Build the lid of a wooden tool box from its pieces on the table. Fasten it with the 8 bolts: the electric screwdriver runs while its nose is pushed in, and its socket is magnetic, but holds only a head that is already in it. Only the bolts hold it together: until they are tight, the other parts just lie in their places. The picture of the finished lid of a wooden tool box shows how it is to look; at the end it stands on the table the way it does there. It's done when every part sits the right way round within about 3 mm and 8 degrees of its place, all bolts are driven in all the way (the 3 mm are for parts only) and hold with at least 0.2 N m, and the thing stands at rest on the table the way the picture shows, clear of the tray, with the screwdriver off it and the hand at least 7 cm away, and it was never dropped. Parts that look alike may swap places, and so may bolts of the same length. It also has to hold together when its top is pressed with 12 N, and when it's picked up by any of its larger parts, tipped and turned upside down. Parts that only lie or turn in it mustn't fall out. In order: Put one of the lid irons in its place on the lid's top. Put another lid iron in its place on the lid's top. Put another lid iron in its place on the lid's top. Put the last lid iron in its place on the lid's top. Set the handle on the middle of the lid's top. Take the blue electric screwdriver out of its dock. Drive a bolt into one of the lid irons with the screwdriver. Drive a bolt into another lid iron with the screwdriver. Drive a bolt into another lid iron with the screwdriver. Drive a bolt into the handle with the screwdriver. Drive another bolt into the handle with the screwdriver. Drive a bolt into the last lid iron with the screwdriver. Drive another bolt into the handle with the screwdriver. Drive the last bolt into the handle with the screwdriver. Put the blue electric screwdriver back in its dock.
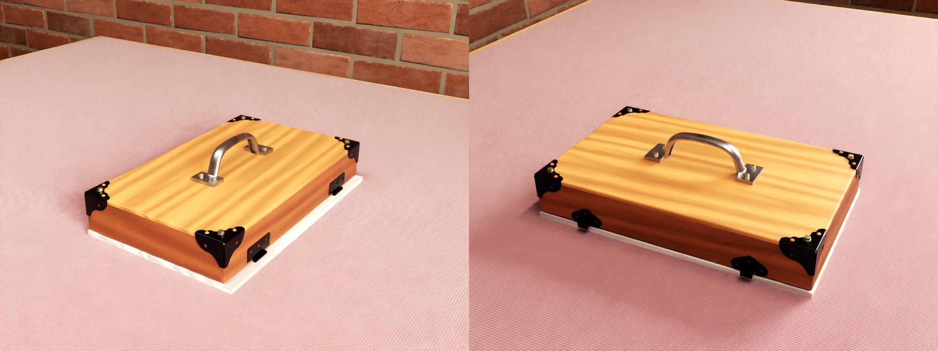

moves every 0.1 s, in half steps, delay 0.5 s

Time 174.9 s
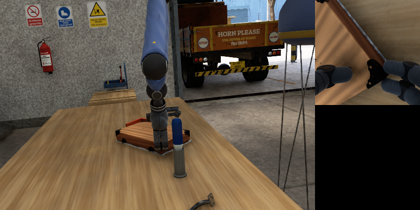C513 R495604522500591541500541409044t500466659i515533661m485533660e508448563

R502484500
R503488503
R501492506
R501494506
R501496506
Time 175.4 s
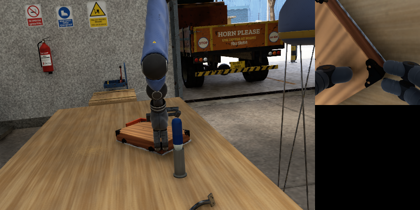C513 R495604522500591541500541409044t500466659i515533661m485533660e508448562

R503498505
R503498505
hold
R504496499
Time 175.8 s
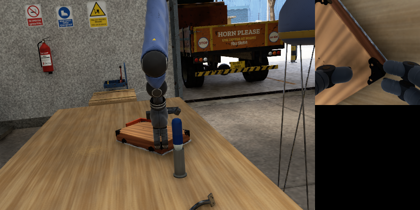C513 R495602522500591541500541409044t500466659i515533661m485533660e507447563

R503494493
R504482489m500499500
R503466487
R504460489e497476497
